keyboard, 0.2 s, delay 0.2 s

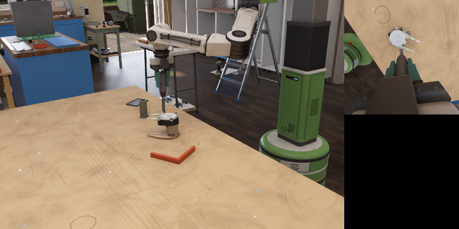R -58 418 1470, -1 100 -1, -94 -1 -34, 32. Base. Camera 645, -1 36 93, 100 4 0

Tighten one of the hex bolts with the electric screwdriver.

> f2 x32
